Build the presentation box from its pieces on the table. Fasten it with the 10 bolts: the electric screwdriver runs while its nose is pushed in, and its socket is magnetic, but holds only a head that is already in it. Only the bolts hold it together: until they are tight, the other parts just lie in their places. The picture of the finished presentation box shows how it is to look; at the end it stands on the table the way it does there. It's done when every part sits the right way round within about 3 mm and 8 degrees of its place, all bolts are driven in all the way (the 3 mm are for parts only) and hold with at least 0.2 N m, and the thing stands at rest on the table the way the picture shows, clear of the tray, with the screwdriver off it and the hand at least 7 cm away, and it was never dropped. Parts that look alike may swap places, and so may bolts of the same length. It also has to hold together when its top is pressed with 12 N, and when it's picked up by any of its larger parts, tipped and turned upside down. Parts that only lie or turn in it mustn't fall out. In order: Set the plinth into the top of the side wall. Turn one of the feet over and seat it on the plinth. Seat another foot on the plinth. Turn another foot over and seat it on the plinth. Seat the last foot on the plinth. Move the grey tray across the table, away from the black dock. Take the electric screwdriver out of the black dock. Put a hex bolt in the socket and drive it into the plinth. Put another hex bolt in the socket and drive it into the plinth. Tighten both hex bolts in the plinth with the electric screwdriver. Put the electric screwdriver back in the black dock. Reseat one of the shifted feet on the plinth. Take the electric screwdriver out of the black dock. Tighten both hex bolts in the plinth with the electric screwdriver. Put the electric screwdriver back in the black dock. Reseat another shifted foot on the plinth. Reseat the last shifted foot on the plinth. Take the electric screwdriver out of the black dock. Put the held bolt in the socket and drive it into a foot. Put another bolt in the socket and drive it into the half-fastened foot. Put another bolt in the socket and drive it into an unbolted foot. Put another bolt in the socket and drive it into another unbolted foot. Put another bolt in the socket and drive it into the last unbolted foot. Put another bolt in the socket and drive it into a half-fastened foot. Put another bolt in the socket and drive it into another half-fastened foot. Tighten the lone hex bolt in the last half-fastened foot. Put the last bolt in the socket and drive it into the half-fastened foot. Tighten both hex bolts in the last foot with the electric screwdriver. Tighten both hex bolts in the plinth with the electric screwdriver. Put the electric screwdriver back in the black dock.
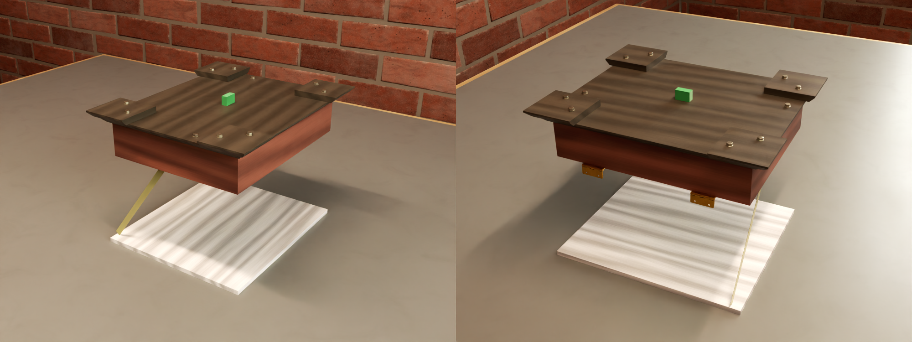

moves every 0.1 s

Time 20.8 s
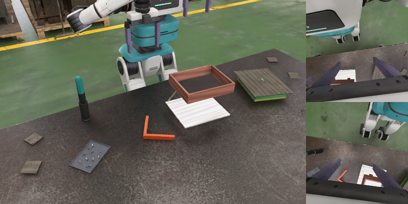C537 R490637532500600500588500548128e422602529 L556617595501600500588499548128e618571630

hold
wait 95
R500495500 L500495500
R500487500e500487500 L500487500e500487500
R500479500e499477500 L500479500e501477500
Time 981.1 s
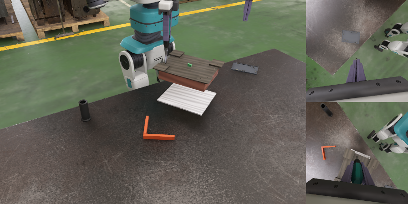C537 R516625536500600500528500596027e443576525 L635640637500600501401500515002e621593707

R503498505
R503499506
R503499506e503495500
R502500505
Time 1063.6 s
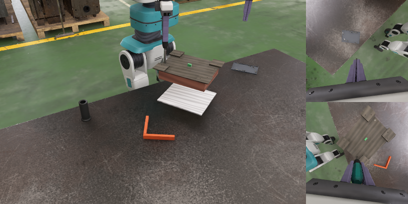C537 R514626535501600500507500400027e439565528 L635640637500600501401500515002e621593707

hold
hold
R499502500
hold
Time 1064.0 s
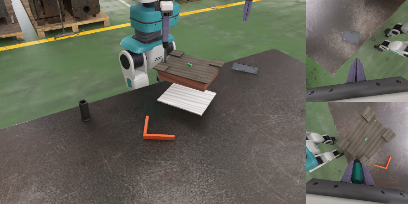C537 R514626535501600500507500400027e439565528 L635640637500600501401500515002e621593707

hold
hold
hold
hold
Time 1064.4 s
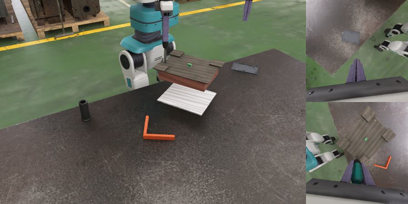C537 R514626535501600500507500400027e439565528 L635640637500600501401500515002e621593707

hold
hold
hold
hold
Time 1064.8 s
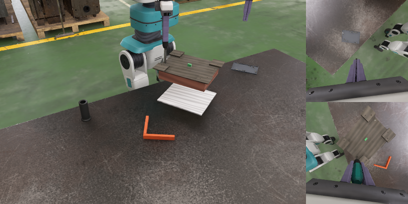C537 R514626535501600500507500400027e439565528 L635640637500600501401500515002e621593707

hold
hold
hold
hold
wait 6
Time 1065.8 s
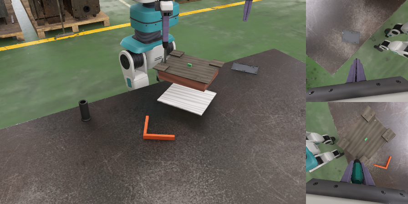C537 R514626535501600500507500400027e439565528 L635640637500600501401500515002e621593707

hold
R499503500
hold
hold
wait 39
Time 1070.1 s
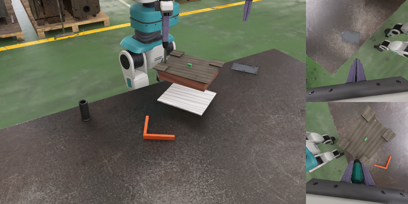C537 R514626535501600500507500400027e439565528 L635640637500600501401500515002e621593707

hold
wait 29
R499502500
R499501500
R499499500
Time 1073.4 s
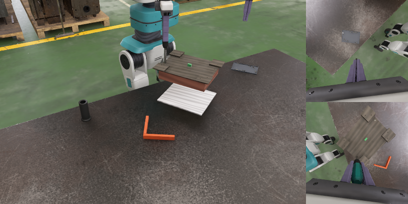C537 R514626535501600500507500400027e439565528 L635640637500600501401500515002e621593707

R499498500
R500498499
hold
R501499500
hold
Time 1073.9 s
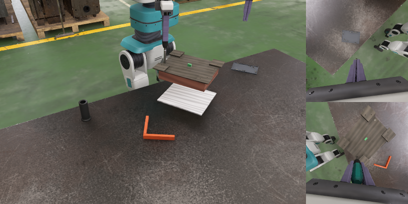C537 R514626535500600500507500400027e439565528 L635640637500600501401500515002e621593707

hold
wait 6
R501500500
R502501500
R502501500500494500500
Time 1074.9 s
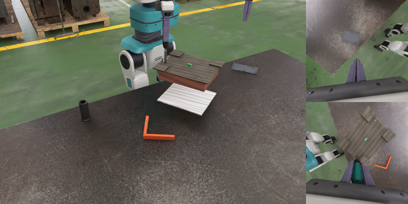C537 R514626535500600500508500400027e440565528 L635640637500600501401500515002e621593707

R501502500500482500500
R501502501500475500500e500501500
R500500501500473499500
R500501501501473499500
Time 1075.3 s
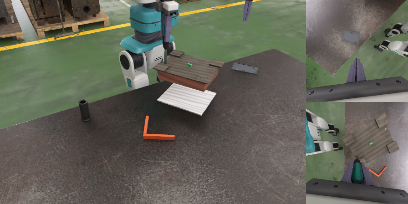C537 R514627535500600499544499410027e440565527 L635640637500600501401500515002e621593707

R500501500501473500500
R500501500501473500500
R500500499501473500500e500501500
R500500499501473500500
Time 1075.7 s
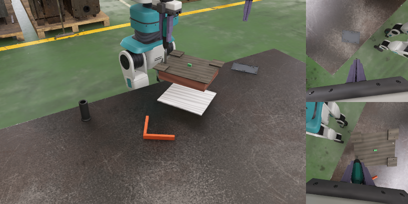C537 R515627535500600500577500436027e440567527 L635640637500600501401500515002e621593707

R501501500501473500500
R501501501500473500500
R501501501500473500500
R501501501501475500500
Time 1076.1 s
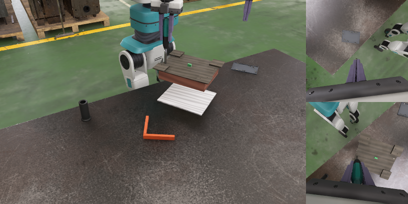C537 R515627535500600499596500472027e441568527 L635640637500600501401500515002e621593707

R500501500501479500500e500500500
R500501501501486500500
R500501501501494500500
hold
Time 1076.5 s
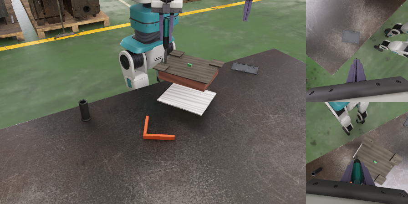C537 R515627535500600499599500490027e441568527 L635640637500600501401500515002e621593707

hold
R500501501501500500500
hold
hold
R499500500
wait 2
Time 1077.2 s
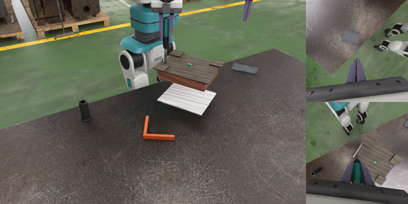C537 R515627535500600500599500490027e440568527 L635640637500600501401500515002e621593707

hold
R500500501
hold
hold
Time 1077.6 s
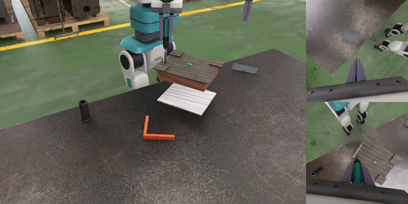C537 R515627535500600500599500490027e440568527 L635640637500600501401500515002e621593707

hold
hold
hold
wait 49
R500500501501516500500
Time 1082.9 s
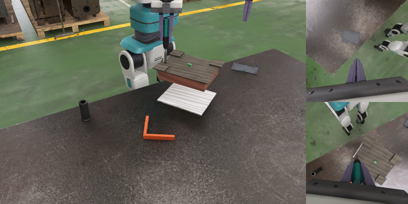C537 R515627535500600500599500490027e440568527 L635640637500600501401500515002e621593707

R499500501501538500500
R499499501501549500500e499495502
R499499501501552500500
R500499501501552500500
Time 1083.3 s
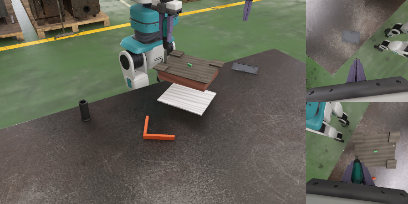C537 R514627535500600500571500430027e440567527 L635640637500600501401500515002e621593707

R500500502500552500500e499494501
R500500502500552500500
R500500502501552500500
R500500501501553499500e498495502
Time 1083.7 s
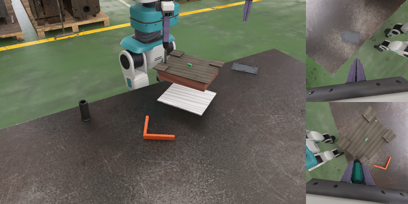C537 R514627535500600500499500400027e440565528 L635640637500600501401500515002e621593707

R500500501501553499500
R500500501500552500500
R501500501500552500500e501494503
R501500501500552500500
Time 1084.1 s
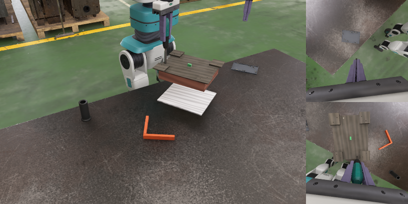C537 R514627536500600500427500431027e439562529 L635640637500600501401500515002e621593707

R501500500500552500500
R501500500500552500500e501493502
R501500500500553500500
R500501500500553500500
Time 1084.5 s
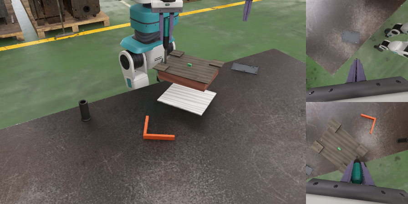C537 R514627536500600500400500505027e440559530 L635640637500600501401500515002e621593707

R500501500500552500500e501493502
R500501500500552500500
R501501500500551501500
R500501499501536501500
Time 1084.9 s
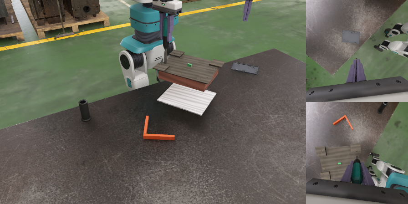C537 R515627536500600499433501574027e440557530 L635640637500600501401500515002e621593707

R500501500501515500500
R499501500500503500500
hold
hold
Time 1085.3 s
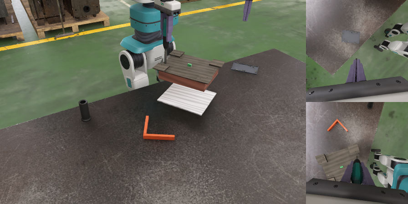C537 R515627536501600499444501583027e440557531 L635640637500600501401500515002e621593707

hold
hold
hold
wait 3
R500500500
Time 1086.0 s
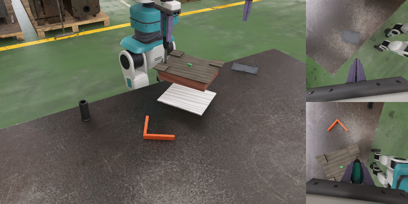C537 R515627536501600499444501583027e440557530 L635640637500600501401500515002e621593707

R499499500
R499497500
R499494500
R500492500500497501500e502494502
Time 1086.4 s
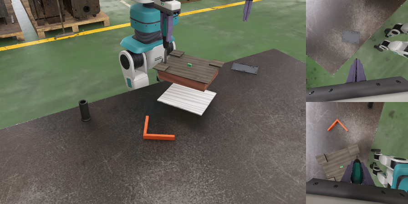C537 R515626536501600500444501583027e440557531 L635640637500600501401500515002e621593707

R500492500500491501500
R501495500500481500500
R501498499500470500500
R501499499500461500500
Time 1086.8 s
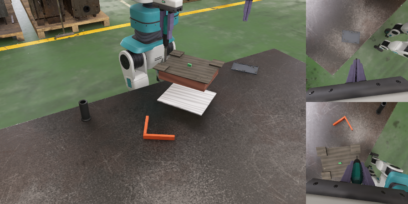C537 R515624536500600500422500563027e440556531 L635640637500600501401500515002e621593707

R502498500500455500500e501504499
R502499501500452500500
R501499501500452500500
R501500500500452499500e500504497
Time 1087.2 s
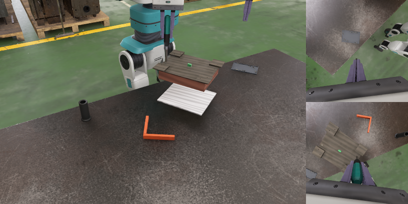C537 R515624536500600500400500497027e441559530 L635640637500600501401500515002e621593707

R501500500500451499500
R501500500500451500500
R501500499500451500500
R501499499500451500500
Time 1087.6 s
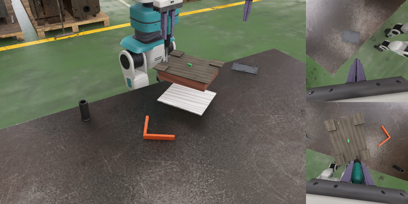C537 R516624535500600500429500429027e441562528 L635640637500600501401500515002e621593707

R501499500500452500500e502503499
R501499500500452500500
R501499500500451500500
R501500499500451500500e502504499
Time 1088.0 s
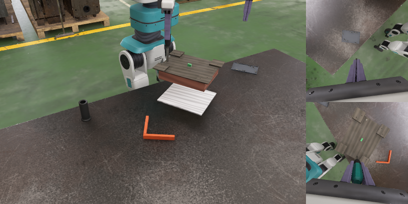C537 R516624535500600500496500400027e442564527 L635640637500600501401500515002e621593707

R501500499500451500500
R501499500500451500500
R501499500500451500500e503503498
R501499500500451500500
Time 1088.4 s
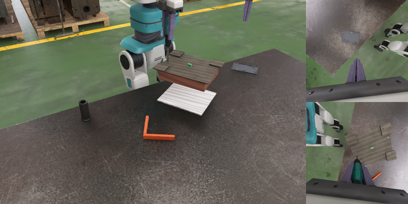C537 R517624535500600500565500424027e443566527 L635640637500600501401500515002e621593707

R501499500500451500500
R501500500500452500500
R501500500500452500500e502502499
R501499500500451500500
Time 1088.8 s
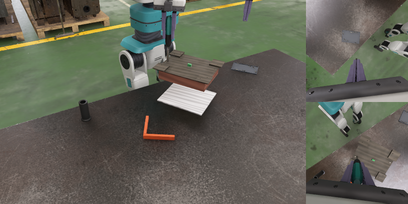C537 R518624535500600500599500489027e444568526 L635640637500600501401500515002e621593707

R500499500500451500500
R500499500500451501500
R501499499500451500500e503502500
R502500499500452500500
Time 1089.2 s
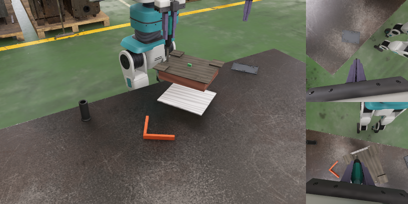C537 R518624535500600500580500560027e445569525 L635640637500600501401500515002e621593707

R501500500499453500500
R501500500499459500500
R500501500500468500500e500501500
R500500500500480500500
